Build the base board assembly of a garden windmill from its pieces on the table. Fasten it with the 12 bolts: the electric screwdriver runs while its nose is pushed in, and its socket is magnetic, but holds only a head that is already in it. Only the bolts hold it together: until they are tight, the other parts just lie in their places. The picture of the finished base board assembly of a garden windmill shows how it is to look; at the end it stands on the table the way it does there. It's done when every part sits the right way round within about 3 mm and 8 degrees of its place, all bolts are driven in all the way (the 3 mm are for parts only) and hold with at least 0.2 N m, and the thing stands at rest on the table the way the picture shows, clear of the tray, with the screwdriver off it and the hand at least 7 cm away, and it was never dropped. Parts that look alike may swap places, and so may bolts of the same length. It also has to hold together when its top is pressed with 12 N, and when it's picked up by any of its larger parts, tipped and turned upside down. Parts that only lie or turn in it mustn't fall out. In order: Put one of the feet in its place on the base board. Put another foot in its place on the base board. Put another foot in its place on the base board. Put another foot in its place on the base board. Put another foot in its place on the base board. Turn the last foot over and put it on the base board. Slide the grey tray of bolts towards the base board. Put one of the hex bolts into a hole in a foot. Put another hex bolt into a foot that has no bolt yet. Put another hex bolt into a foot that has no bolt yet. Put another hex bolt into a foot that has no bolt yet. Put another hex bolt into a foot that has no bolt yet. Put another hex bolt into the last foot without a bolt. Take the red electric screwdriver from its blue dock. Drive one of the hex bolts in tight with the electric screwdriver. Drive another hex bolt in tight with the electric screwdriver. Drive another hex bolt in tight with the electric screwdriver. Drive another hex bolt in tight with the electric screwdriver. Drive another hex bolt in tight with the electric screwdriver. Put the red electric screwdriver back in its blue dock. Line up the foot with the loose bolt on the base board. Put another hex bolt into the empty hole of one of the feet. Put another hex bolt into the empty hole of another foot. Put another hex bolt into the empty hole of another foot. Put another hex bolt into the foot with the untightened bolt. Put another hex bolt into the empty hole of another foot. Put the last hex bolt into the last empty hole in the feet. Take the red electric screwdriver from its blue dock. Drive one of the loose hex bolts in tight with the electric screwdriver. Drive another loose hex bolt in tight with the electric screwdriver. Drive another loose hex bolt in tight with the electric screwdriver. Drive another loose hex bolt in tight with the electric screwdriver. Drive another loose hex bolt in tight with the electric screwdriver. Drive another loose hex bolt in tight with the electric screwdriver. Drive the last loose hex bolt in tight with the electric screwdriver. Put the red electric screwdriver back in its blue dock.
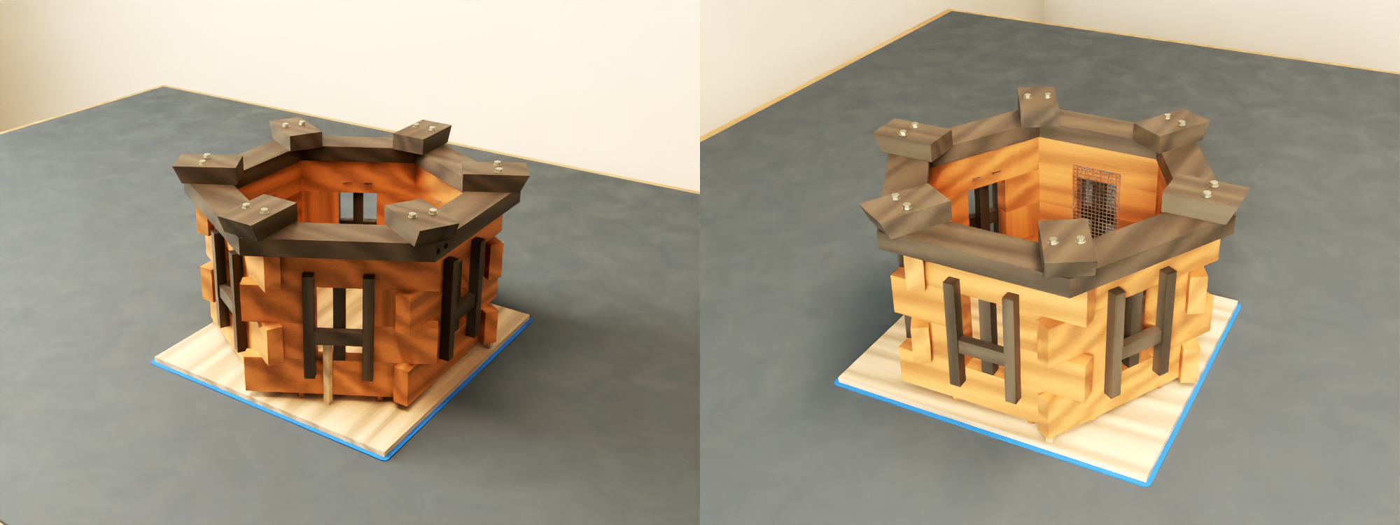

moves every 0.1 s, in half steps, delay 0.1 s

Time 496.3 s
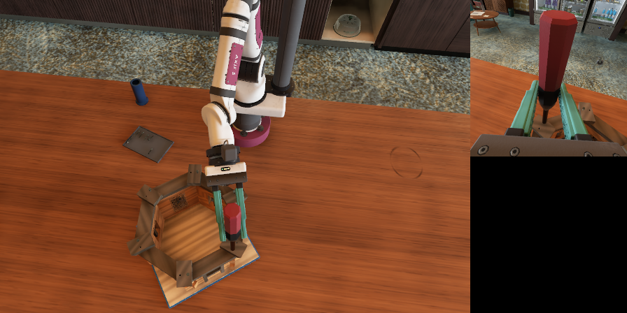C558 R498662300511543411401500488030

hold
hold
hold
hold
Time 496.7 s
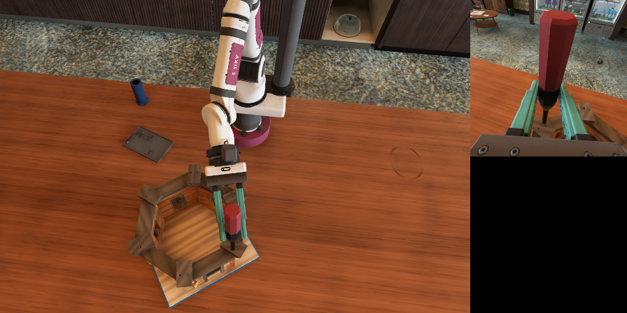C558 R498662300511544411401500488030

hold
hold
hold
hold
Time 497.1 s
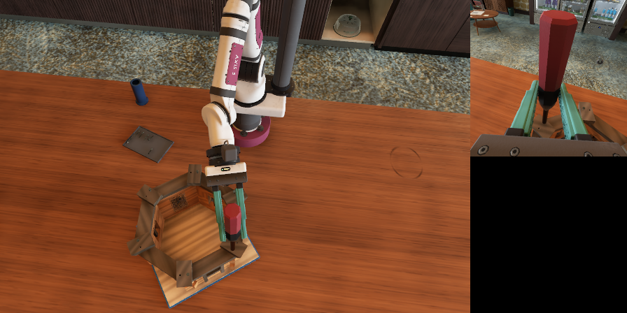C558 R498662300511544411401500488030

hold
hold
hold
hold
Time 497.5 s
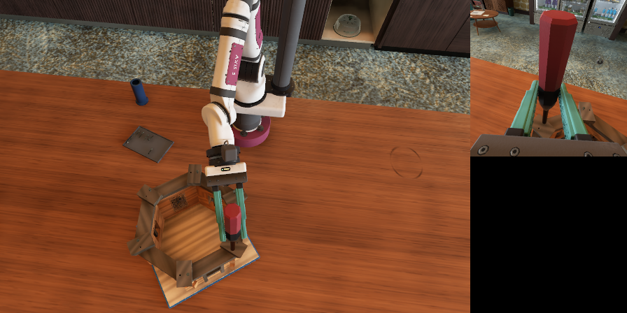C558 R498662300511544411401500488030

hold
hold
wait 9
R500506500
R500508500
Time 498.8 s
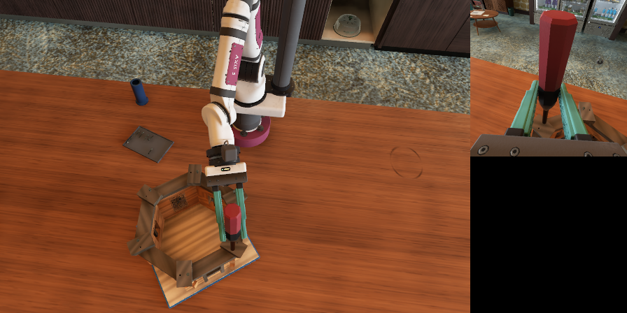C558 R498662300511544411401500488030

hold
hold
hold
hold
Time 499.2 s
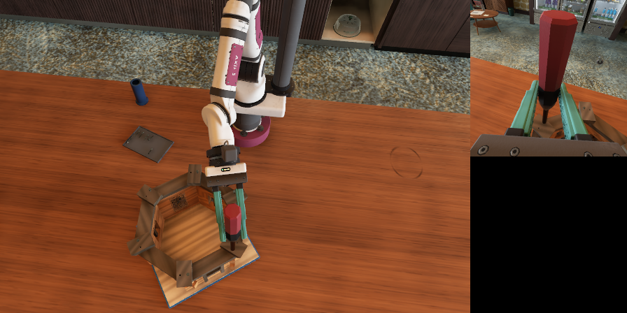C558 R498662300511544411401500488030

R500506500
hold
hold
R500506500
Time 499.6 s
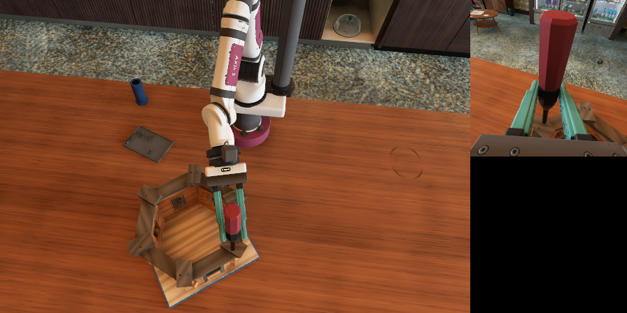C558 R498662300511544411401500488030

hold
R500508500
hold
hold
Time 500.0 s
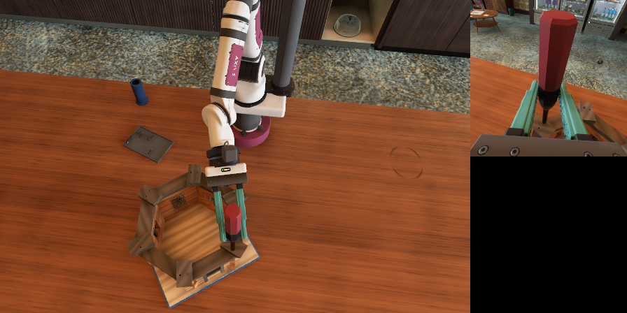C558 R498663300511544411401500488030

hold
hold
hold
R500506500
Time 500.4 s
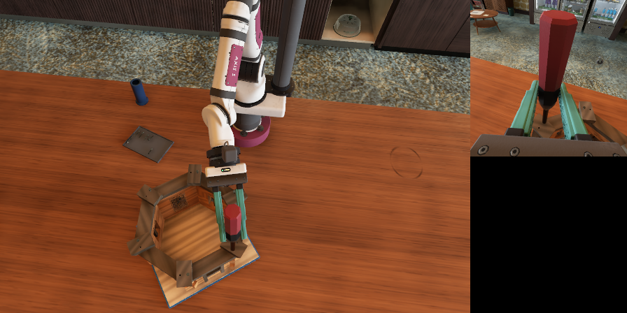C558 R498663300511544411401500488030

hold
hold
R500506500
hold
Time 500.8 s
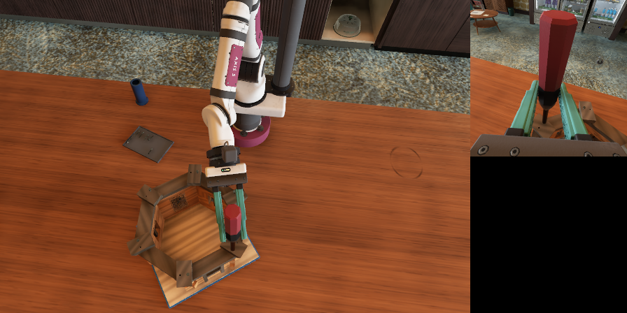C558 R498663300511544411401500488030

R500508500
hold
hold
hold
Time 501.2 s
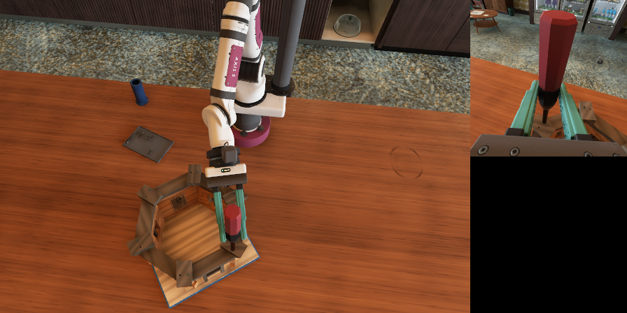C558 R498663300511544411401500488030

hold
hold
hold
hold
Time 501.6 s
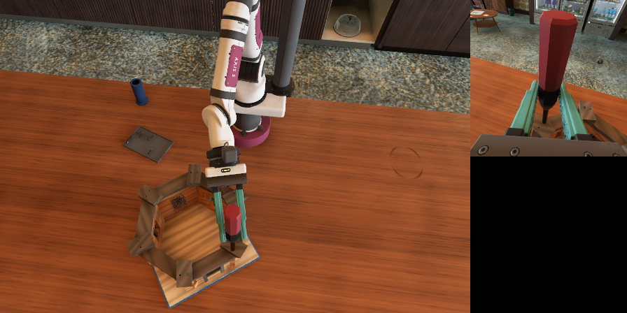C558 R498663300511544411401500488030

R500508500
hold
hold
hold
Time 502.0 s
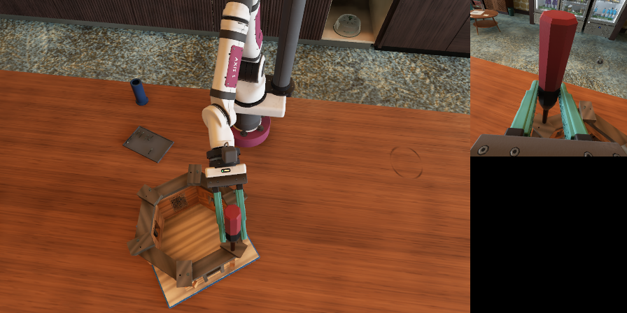C558 R498663300511544411401500488030

hold
hold
hold
hold
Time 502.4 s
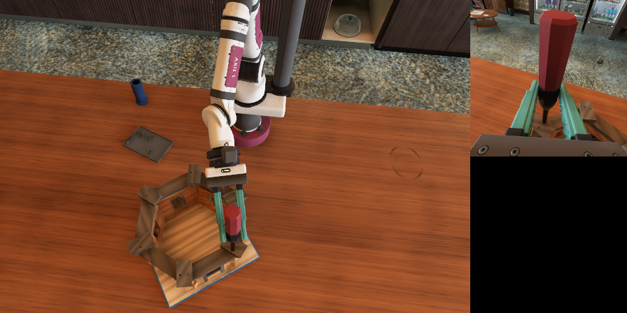C558 R498663300511544411401500488030

R500508500
hold
hold
hold
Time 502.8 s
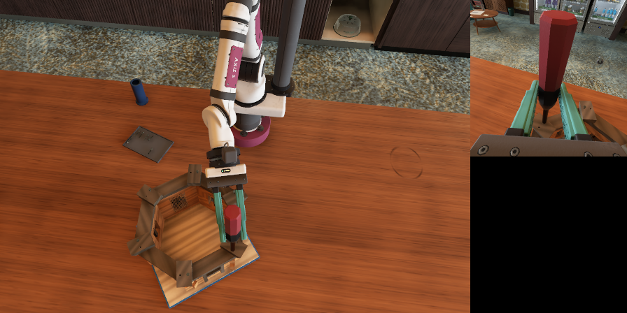C558 R498664301511544411401500488030

hold
hold
hold
R500508500
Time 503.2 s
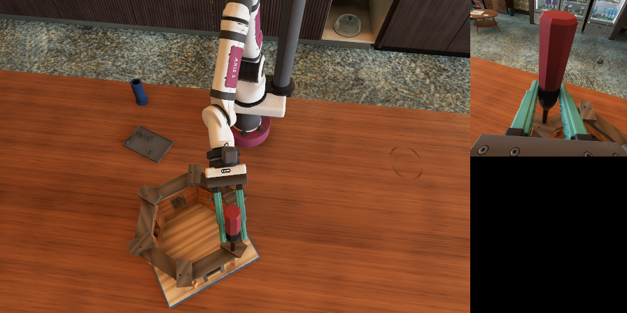C558 R498664300511544411401500488030

R497508500501502499500
hold
hold
hold
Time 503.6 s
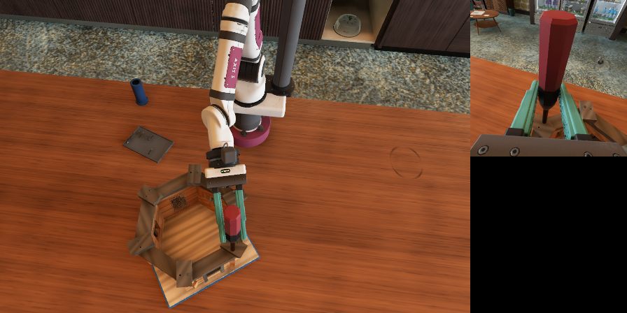C558 R498664300511544411401500487030

hold
hold
hold
hold
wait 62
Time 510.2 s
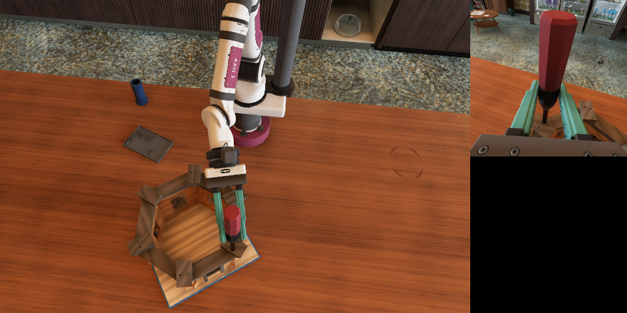C558 R498664300511544411401500487030

hold
hold
R500502500
R500492500
R500484500
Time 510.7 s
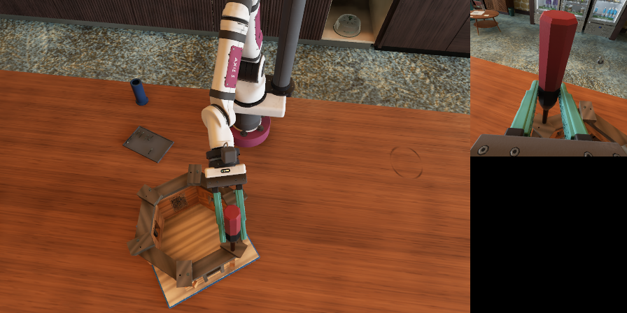C558 R498663300511544411401500487030

R500480500
R501470507499496499500
R505466517499486499500
R505464539499476501500
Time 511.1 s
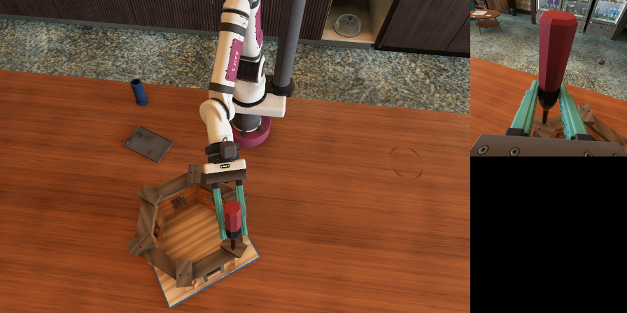C558 R498659301514544411401500485030

R508470563499468501500
R508480581500464500500
R509490588501460499500
R509500588503460500500
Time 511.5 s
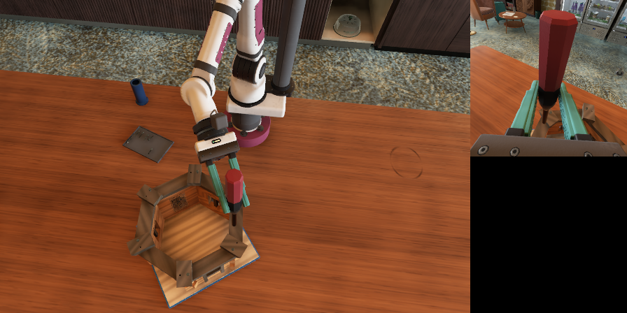C558 R500653317536543417408499460029

R509510586503462500500
R508516573501466499500
R506518558501470499500
R505520541501478499500
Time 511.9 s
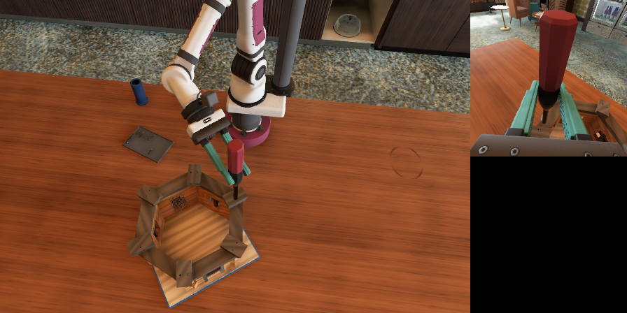C558 R501655331553543427419500441030

R503518524500486500500
R502514511500490500500
R501508504
R500504503500496500500
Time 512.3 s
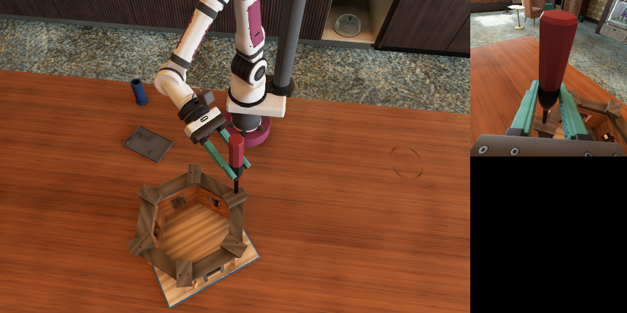C558 R502658336560544433425500434030

hold
R500500500
hold
hold
hold
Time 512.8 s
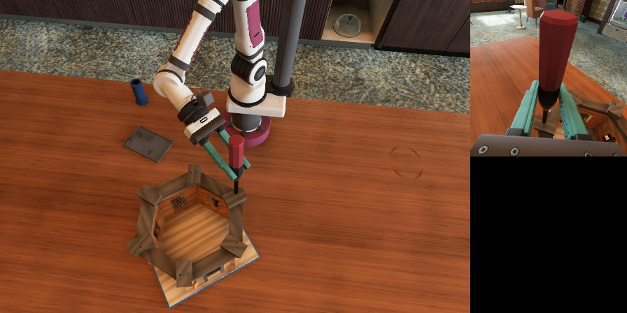C558 R502659336560544433426500433030

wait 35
R497500503
R494502505
R494502508
R495502507
R498502504
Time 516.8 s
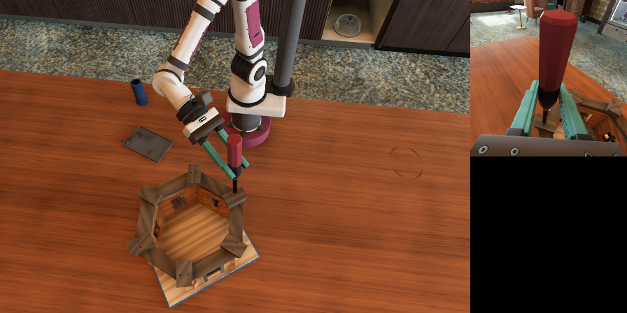C558 R501659337560543433426500433030

R499502501
R499502501
hold
hold
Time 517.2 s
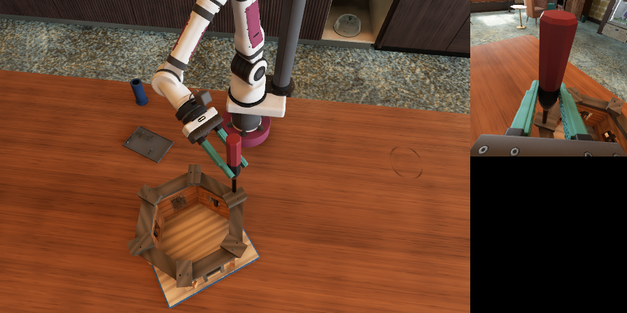C558 R500660337560544433426500433030

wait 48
R500502500
R500506500
R500508500
R499508501
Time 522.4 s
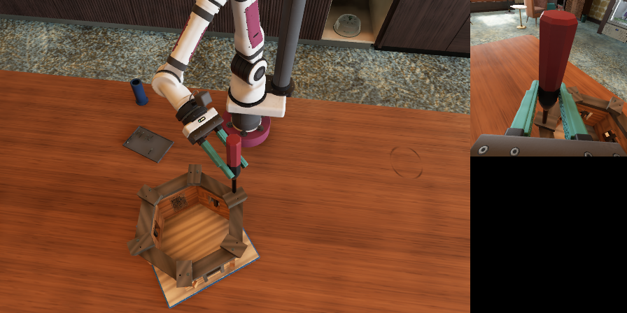C558 R500661337560543433426500433030

R499508501
R500508500
hold
R500504500
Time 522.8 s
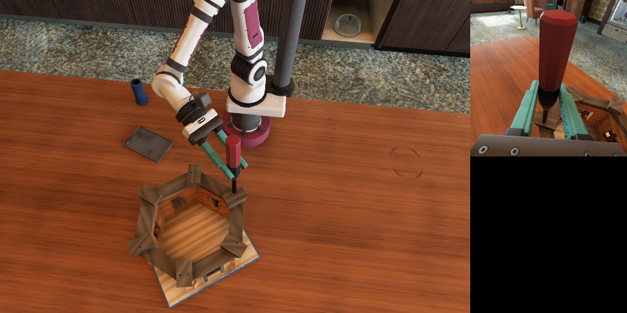C558 R500662337561543433426500433030

hold
hold
R500504500
hold
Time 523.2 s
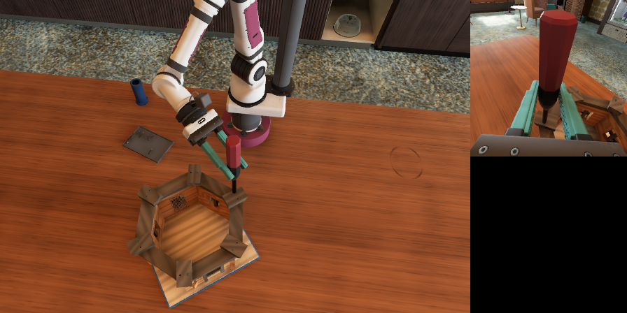C558 R500662337561543433426500433030

hold
R500504500
hold
hold
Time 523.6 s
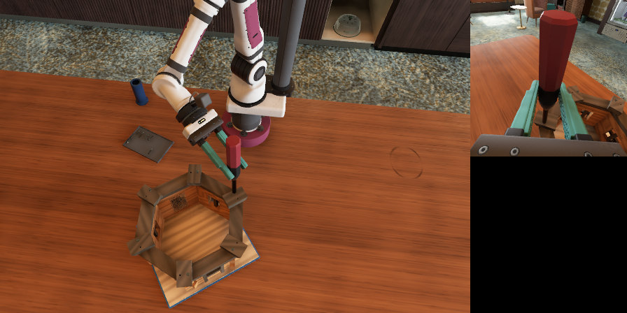C558 R500662337561543433426500433030

hold
R500504500
hold
hold
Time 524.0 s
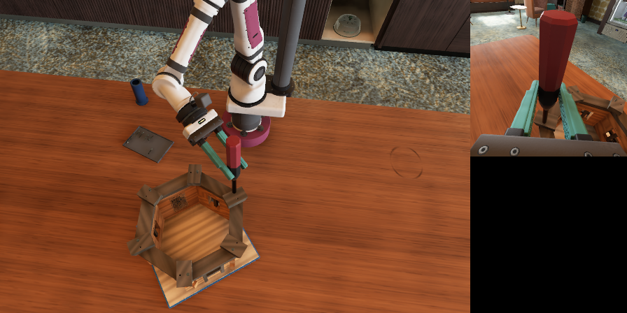C558 R500662337561543433426500433030

hold
hold
hold
hold
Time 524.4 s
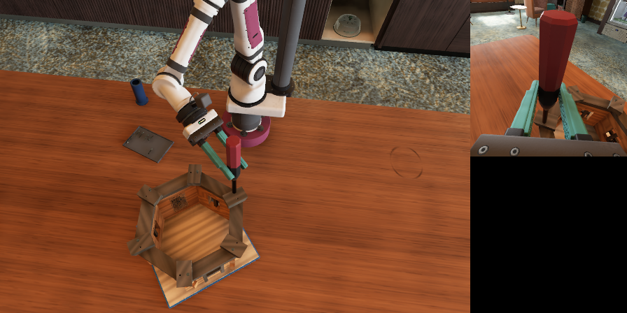C558 R500662337561543433426500433030

hold
hold
hold
hold
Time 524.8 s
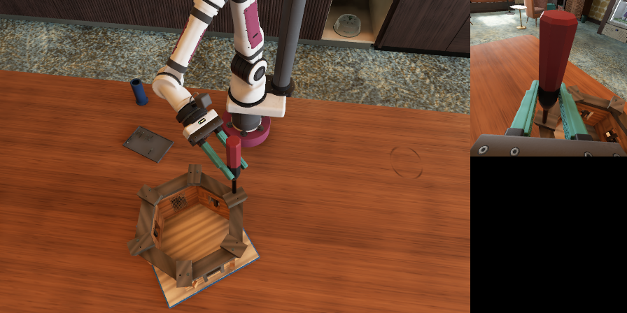C558 R500662337561543433426500433030

hold
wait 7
R500504500
R500506500
hold
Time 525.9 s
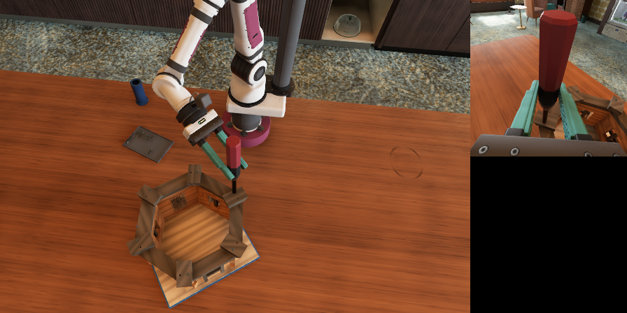C558 R500662337561543433426500433030

hold
R500504500
R500506500
hold
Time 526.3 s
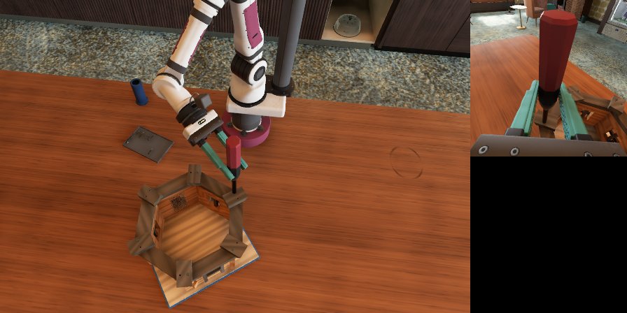C558 R500662337561543433426500433030

hold
hold
hold
hold
